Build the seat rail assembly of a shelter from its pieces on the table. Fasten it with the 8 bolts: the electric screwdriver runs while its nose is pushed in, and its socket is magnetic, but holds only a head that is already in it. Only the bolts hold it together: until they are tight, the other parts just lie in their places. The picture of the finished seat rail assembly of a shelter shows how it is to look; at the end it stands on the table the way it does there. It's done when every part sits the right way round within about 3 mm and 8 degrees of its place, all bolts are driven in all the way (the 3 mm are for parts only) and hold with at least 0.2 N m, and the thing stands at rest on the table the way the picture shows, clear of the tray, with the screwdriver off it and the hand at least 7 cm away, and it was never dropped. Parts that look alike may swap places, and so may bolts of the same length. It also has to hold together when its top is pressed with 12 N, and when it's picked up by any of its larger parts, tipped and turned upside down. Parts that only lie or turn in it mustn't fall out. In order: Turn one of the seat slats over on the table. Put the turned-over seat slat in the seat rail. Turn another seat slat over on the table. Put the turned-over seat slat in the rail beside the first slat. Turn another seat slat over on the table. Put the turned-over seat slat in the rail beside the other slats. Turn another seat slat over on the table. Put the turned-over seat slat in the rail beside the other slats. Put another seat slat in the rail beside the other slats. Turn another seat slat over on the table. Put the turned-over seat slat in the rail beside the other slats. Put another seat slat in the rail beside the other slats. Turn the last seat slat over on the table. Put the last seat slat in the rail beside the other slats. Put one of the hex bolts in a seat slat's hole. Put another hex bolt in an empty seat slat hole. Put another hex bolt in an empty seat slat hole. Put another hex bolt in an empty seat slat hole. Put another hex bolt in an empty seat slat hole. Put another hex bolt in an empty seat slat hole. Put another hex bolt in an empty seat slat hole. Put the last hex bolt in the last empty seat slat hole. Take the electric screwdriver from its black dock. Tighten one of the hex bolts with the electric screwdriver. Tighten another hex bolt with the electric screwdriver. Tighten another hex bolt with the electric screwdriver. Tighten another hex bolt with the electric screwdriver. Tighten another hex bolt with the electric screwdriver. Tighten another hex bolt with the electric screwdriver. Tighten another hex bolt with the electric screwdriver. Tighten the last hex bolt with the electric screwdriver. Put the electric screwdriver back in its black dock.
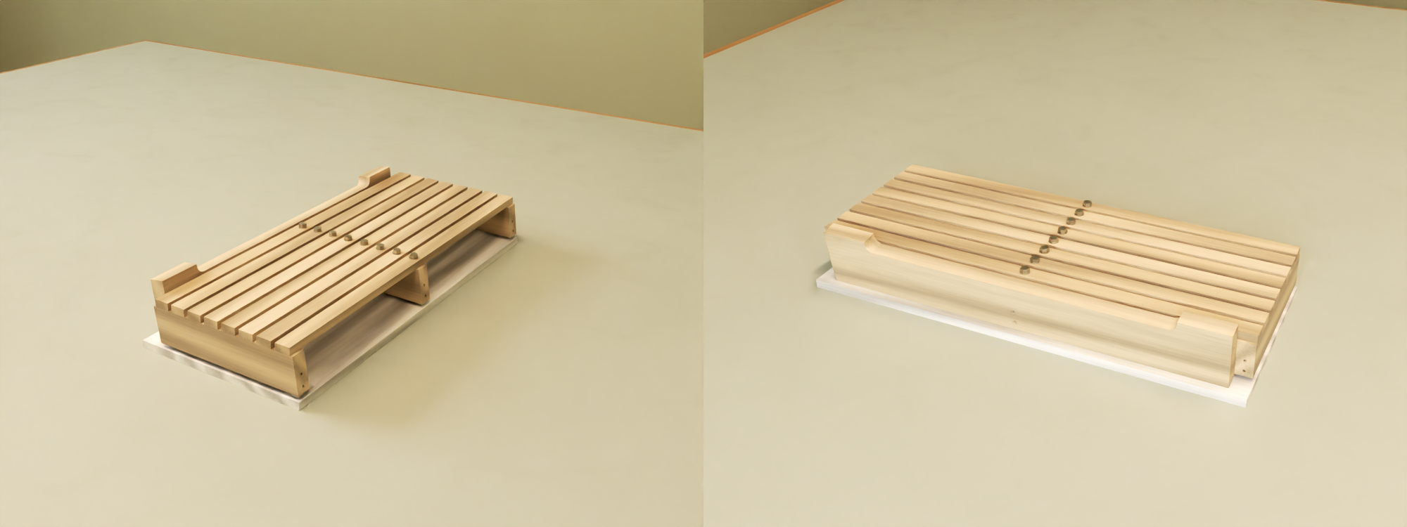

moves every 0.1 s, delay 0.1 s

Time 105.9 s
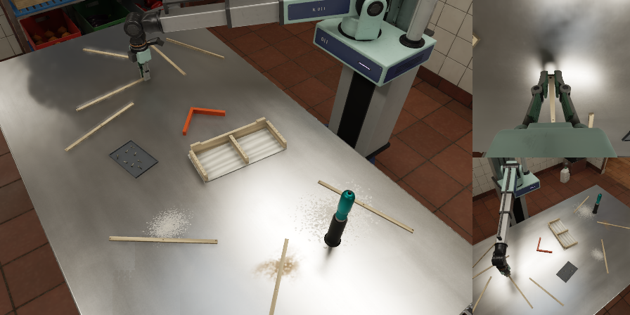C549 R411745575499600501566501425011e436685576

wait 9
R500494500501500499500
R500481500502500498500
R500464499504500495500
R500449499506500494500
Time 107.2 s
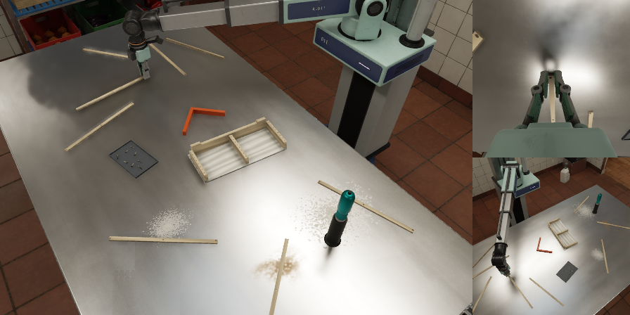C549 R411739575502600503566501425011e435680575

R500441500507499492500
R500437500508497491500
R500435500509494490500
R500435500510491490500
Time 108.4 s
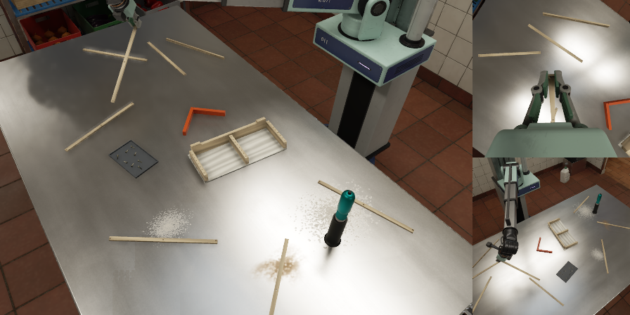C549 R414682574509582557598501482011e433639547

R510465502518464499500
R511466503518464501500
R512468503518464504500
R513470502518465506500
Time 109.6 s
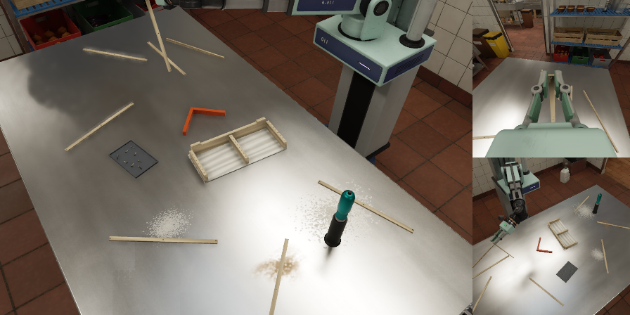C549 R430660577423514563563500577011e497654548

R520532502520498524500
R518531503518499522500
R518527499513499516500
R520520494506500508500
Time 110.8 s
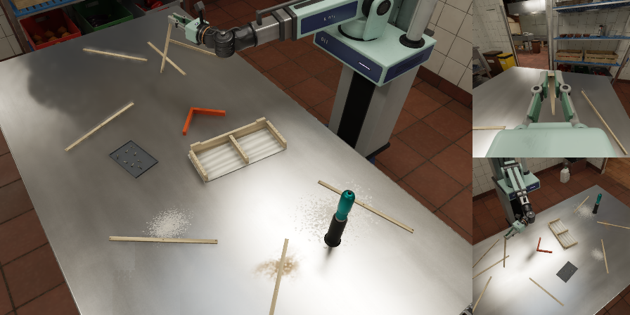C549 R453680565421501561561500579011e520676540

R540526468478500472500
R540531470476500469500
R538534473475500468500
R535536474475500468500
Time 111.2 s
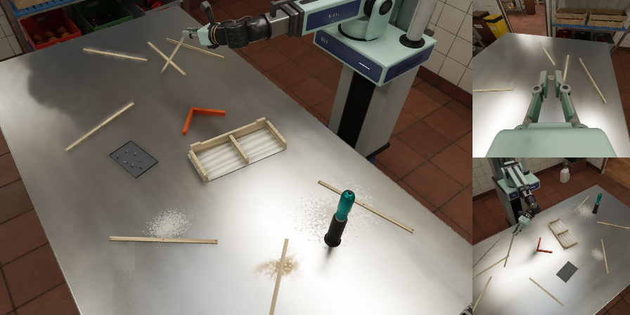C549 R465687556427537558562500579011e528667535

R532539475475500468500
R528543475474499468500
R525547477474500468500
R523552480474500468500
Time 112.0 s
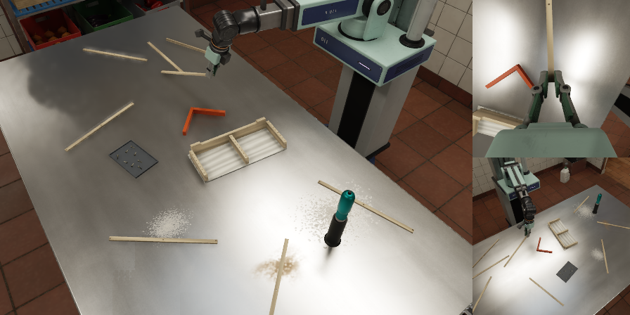C549 R484720541478596516562500579012e520664541

R509554492487500484500
R506546495491500489500
R504537498494500493500
R501528500
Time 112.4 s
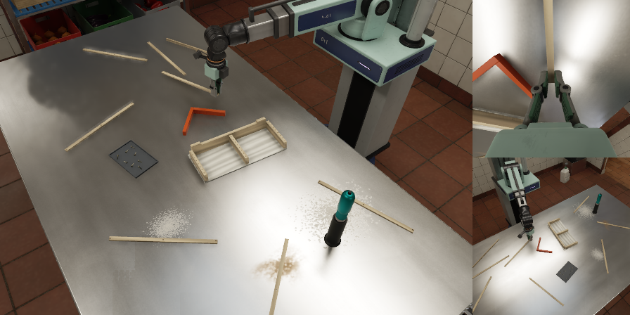C549 R487738539497600502562500579012e512677545

R500519501
hold
R500504500
hold
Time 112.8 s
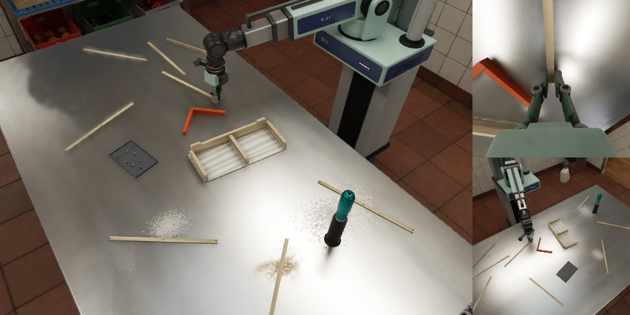C549 R487744539499600500562500579011e510684547

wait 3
R500500500500500500514
R500500500500500500513
hold
hold
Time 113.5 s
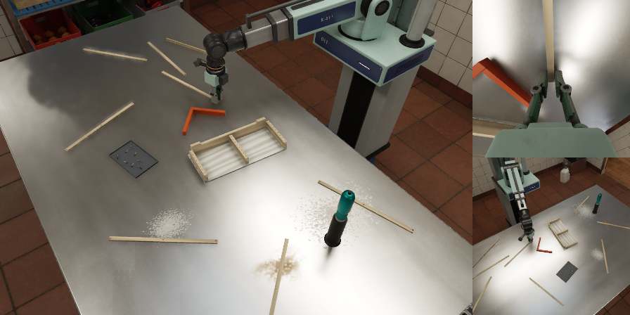C549 R487744539499600500562500579026e510684546

R499499501
R496493503
R490488508
R477489518
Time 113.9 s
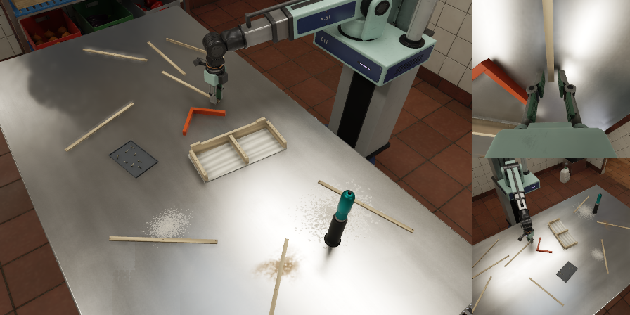C549 R486743539499600500562500579024e510683547

R465494527
R457499533
R457501534500500500505
R462501531
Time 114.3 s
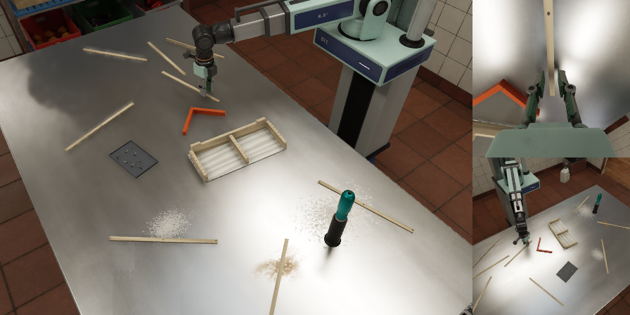C549 R473741550499600500562500579024e497681555

R469500527
R477500520500500500495
R484500514
hold
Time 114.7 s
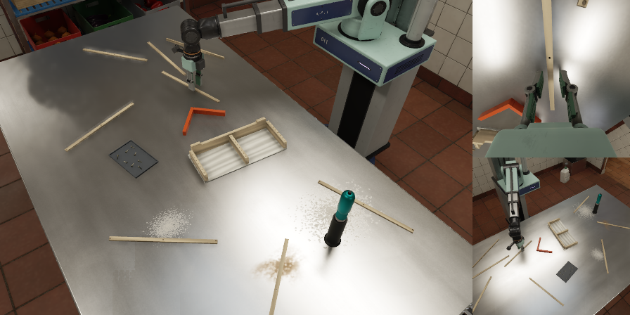C549 R464741557499600500562500579028e489681561

hold
hold
hold
hold
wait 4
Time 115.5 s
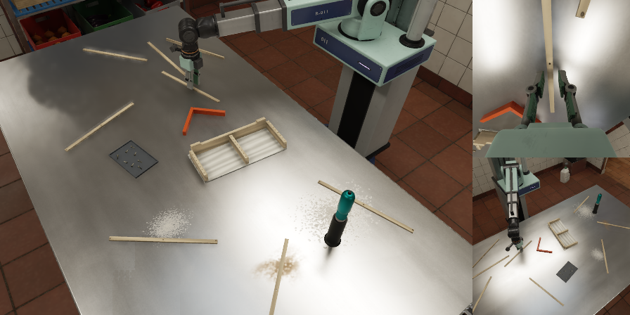C549 R463741558499600500562500579026e487681562

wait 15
R500501500500500500503
R500503499500500500503
R501505498500500500497
R501506497
R501506497
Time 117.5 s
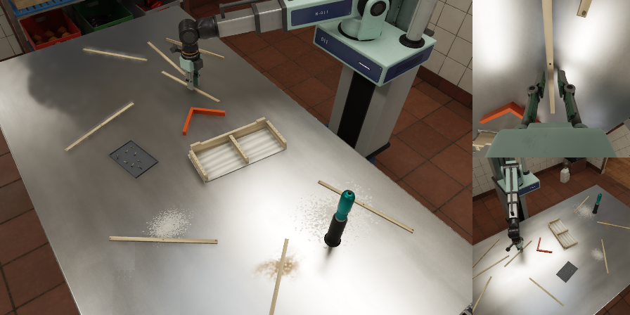C549 R463743558499600500562500579023e487683562

R500505499
R499504500
R499503500
R500502499
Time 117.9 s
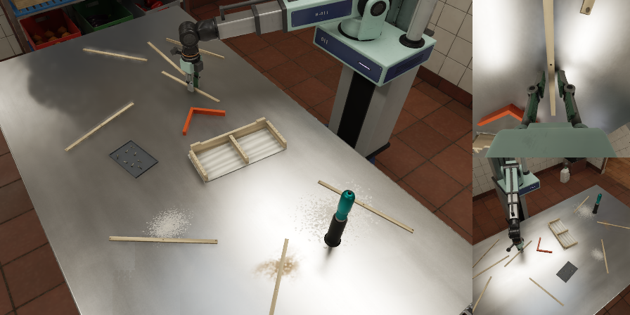C549 R463744557499600500562500579023e487684561

R500501499500500500485
hold
hold
hold
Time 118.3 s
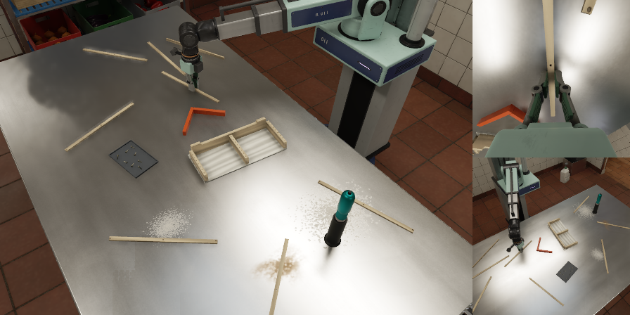C549 R463745557499600500562500579011e487684561

hold
R500500500500500500496
R500500500500500500504
hold
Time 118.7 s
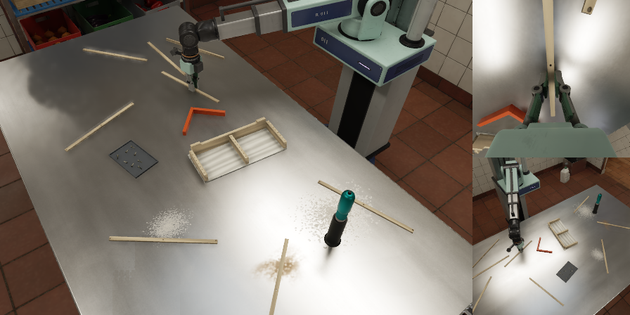C549 R463745557499600500562500579011e487684561

hold
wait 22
R501495500
R501486499
R503474494
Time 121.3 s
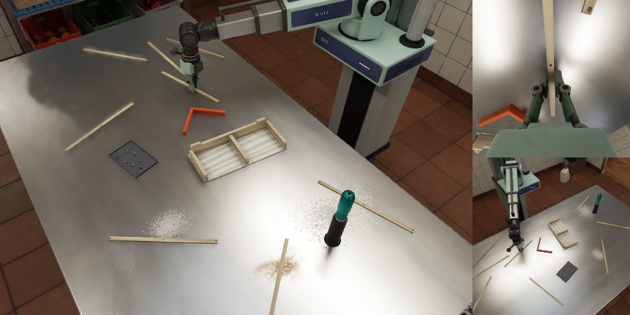C549 R463744557499600500562500579011e487683561

R507463487
R512460479502496500500
R517464474504491499500
R521473467507483499500
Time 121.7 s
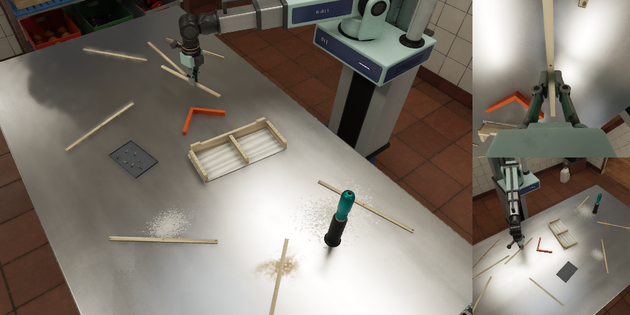C549 R466732552499600501560500580011e491672555

R525482460510477498500
R529488453512474498500
R532491450512473498500
R533493447511474499500
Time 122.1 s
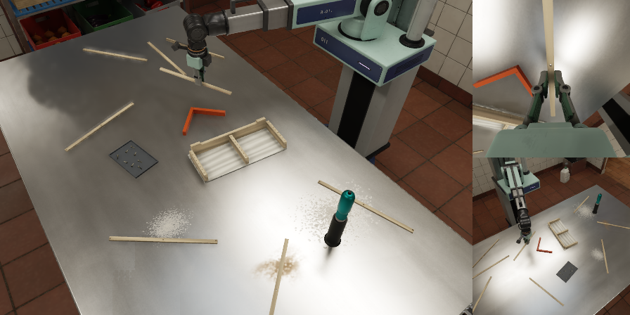C549 R475726539499599513537488592011e499668537

R534493444511474499500
R534493442511474499500
R533492441511475499500
R532492443511475499500
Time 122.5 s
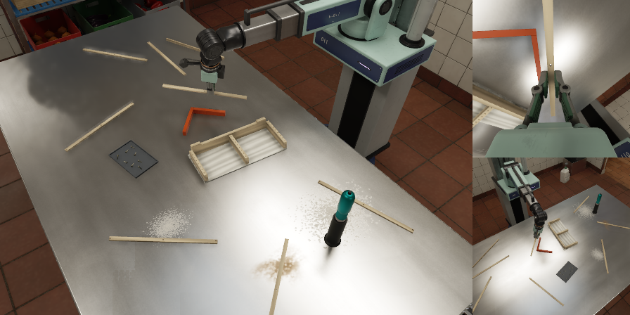C549 R486723520494597525508475597011e512667515

R531493444512475499500
R532493444512475499500
R533493444512476499500
R532496447512477500500
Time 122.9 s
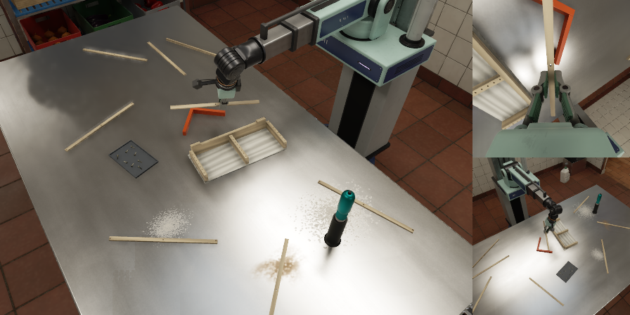C549 R495721503487593535483463591011e521667499

R529503454512478500500
R523513464509483500500
R516522474505490500500
R510525485
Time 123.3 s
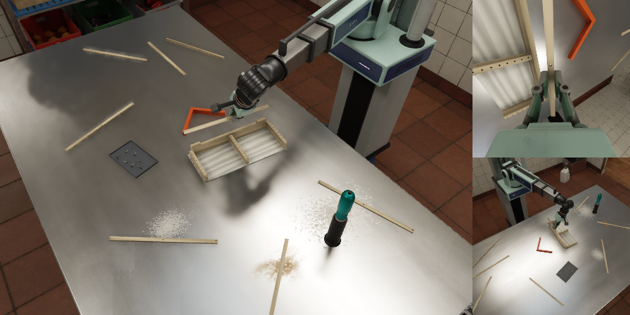C549 R506722485476587543460450577011e536672479

R505522493
R502515498
hold
hold
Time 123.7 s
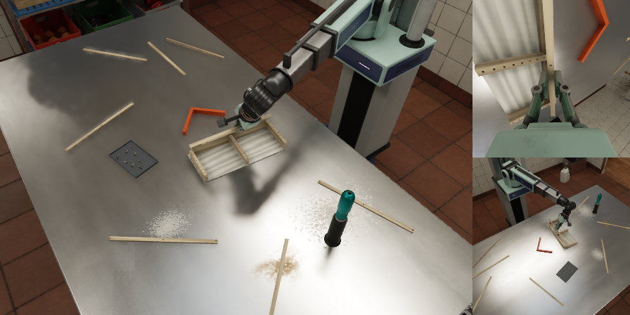C549 R508729483475587543458450576011e537677477

R500501500
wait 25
R500503500
R499507501
R499510501
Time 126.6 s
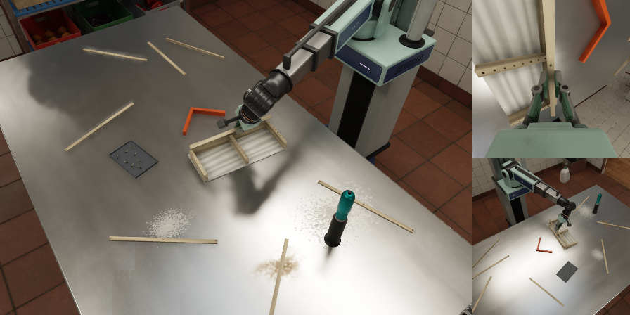C549 R508729483475587543458450576011e537678477

R498511502499501500500
R499511501
R499510500
R500508500
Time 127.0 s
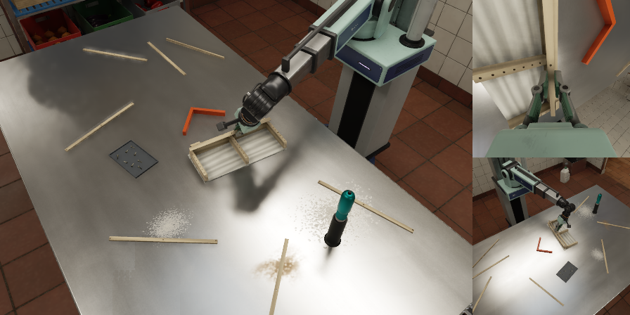C549 R508733483475587543459451576011e536681478

R500506500
R501504501
hold
hold
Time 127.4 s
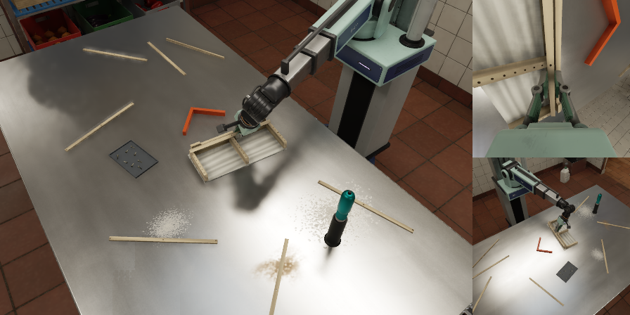C549 R508735483476587543459451577011e536683478

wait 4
R500500500500500500514
R500500500500500500506
hold
hold
hold
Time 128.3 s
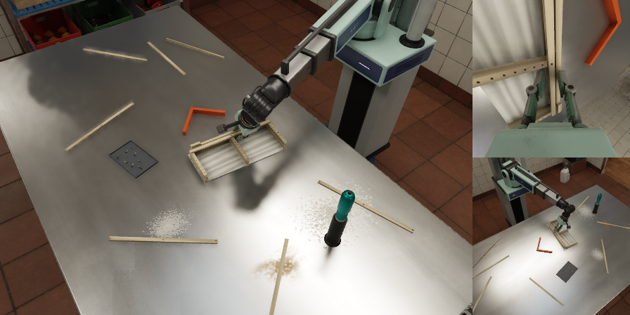C549 R508735483476587543459451577015e536683478

hold
hold
R499499500
R499496500500500500505
R500494500
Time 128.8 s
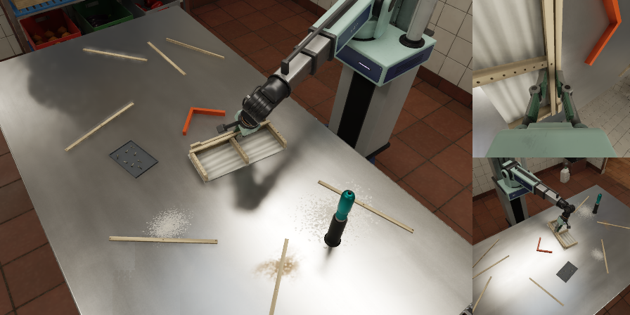C549 R508735483476587543459451577017e536682478

R500492500
R501493500
hold
hold
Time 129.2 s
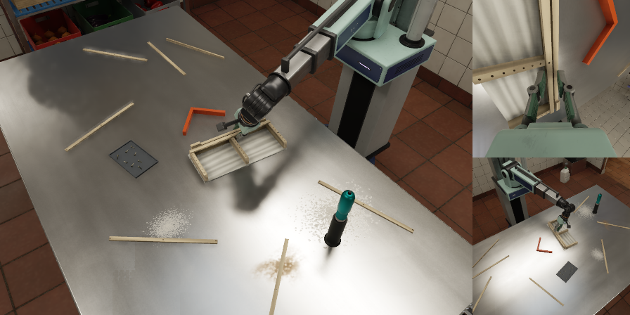C549 R508733483476587543459451577022e536680478

hold
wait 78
R499494498
R499486496
R497482483497501500500
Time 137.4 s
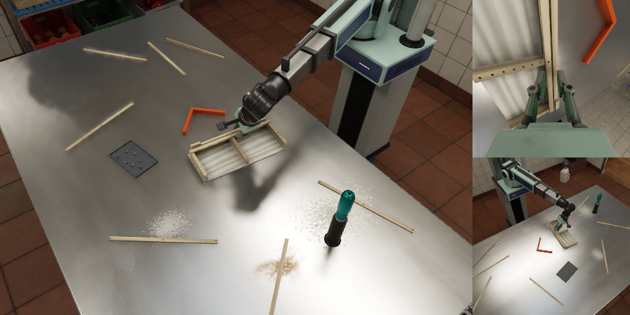C549 R508732483476587543459451577022e536680478

R495483467494503500504
R493491450491505500500
R491499439490507500500
R489505434489508499497
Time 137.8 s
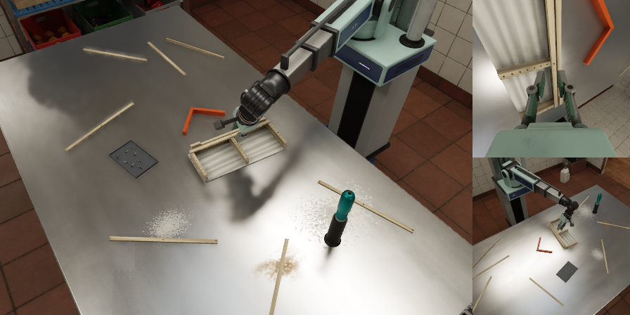C549 R506727474477589539461455580027e534674472

R487506433489508499500
R487506434489509499500
R489507436489509498500
R491508437489509498500
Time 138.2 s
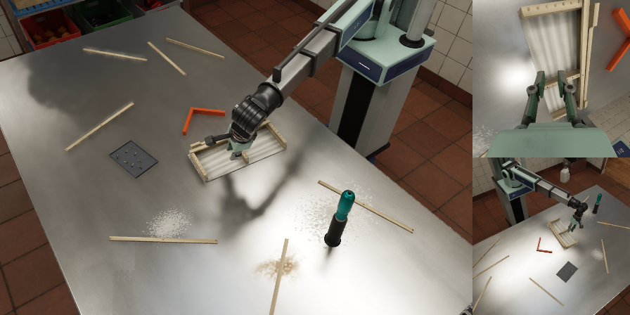C549 R502729449482594528470467590024e526674451

R492509436489509497500
R492508435489510497500
R490507433489511497504
R489506433490511496500
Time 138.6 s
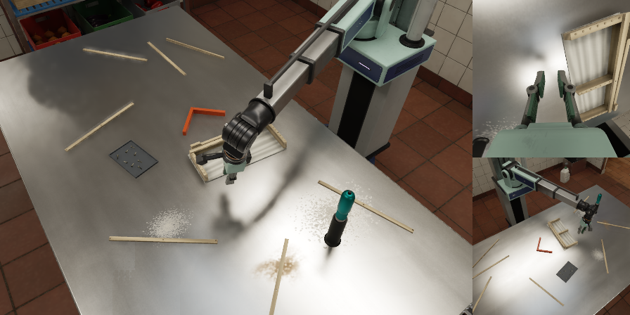C549 R499732427487598518480480596024e519675435

R489507434490511496500
R489508436491511496500
R489509438491511496500
R490508445492510496500
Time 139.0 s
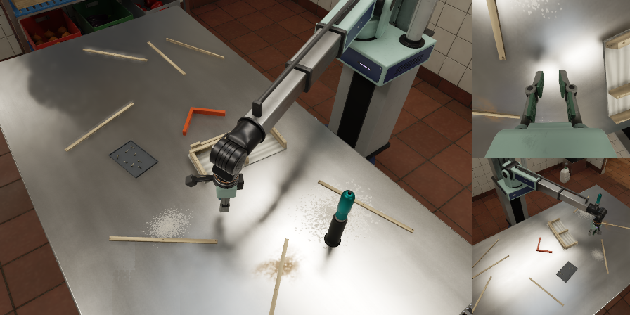C549 R496734404493599508492491599028e511676419

R492508452493508496500
R495506464495506497500
R496504474496504498503
R497502485498503499503
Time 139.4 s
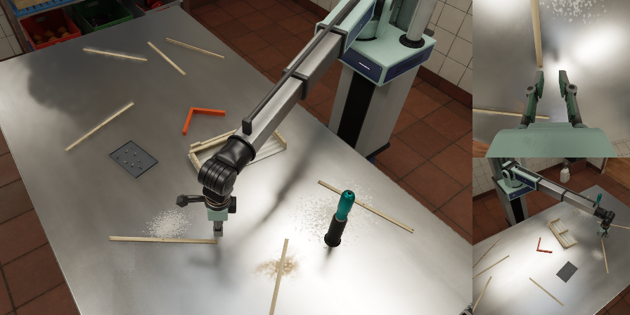C549 R493737389498600501501499600028e507678408

R498501493499501499497
hold
hold
hold
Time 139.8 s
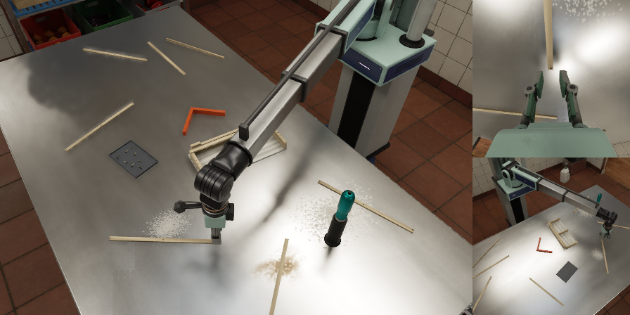C549 R492737386499600500503500600026e506678407

hold
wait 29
R500502500500501500503
R499507500
R499511499
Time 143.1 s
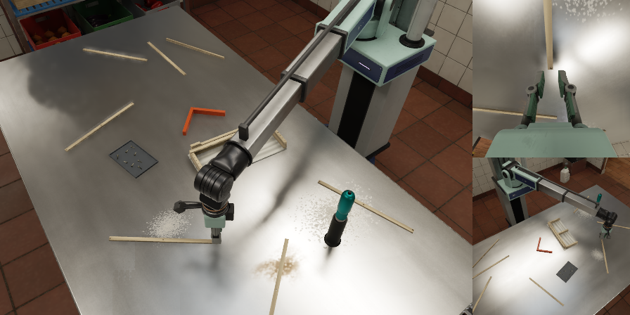C549 R492738386499600500503500600029e505679407

R499513499500500500494
R500512499
R500511499
R500510499500501500505
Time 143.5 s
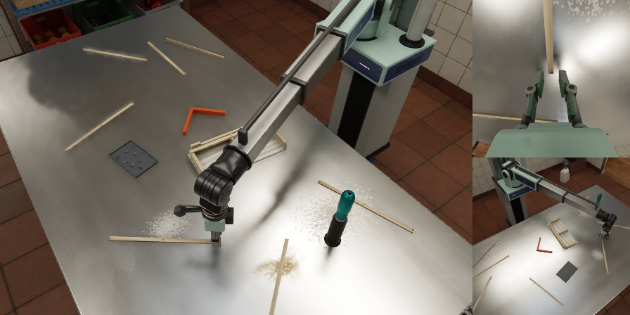C549 R492742386499600500503500600023e505683407

R499508499
R500507500
R500505500
R500503500
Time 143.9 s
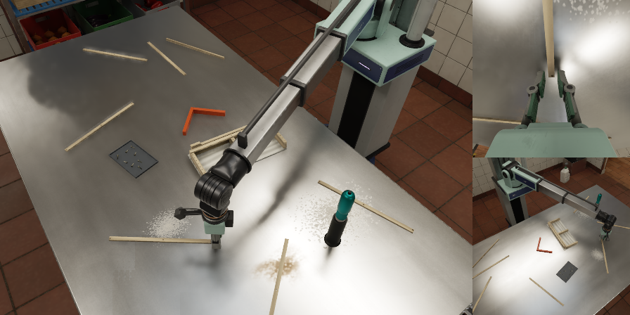C549 R492744386499600500504500600023e505685406

hold
R500501500500500500487
hold
hold
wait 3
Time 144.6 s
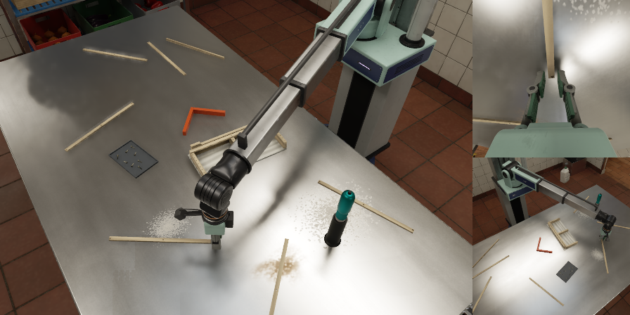C549 R492745385499600500504500600022e505685406

hold
hold
hold
R500500500500500500497
R500500500500500500507
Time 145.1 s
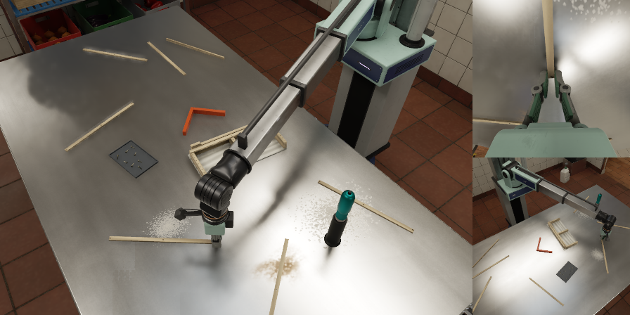C549 R492745385499600500504500600011e505685406

hold
hold
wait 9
R500497500500500499500
R499485500500500496500
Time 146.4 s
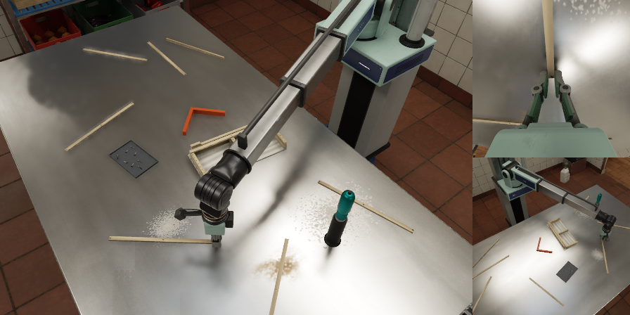C549 R492745385499600500504500600011e505685406

R499469501499500491500
R498452501499501486500
R498440500499502482500
R497434500499505479500
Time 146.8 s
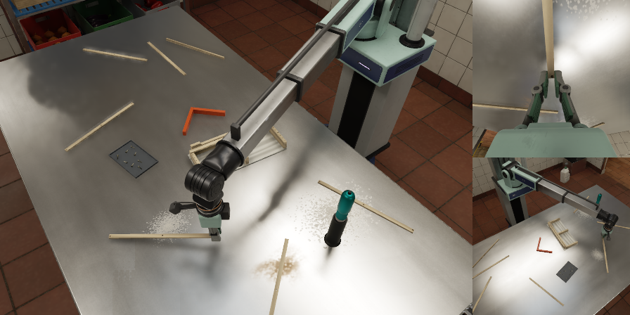C549 R492734386510599499505501600011e501678407

R497432500498508476500
R496433503496512474500
R497434505495516472500
R498434507493520470500
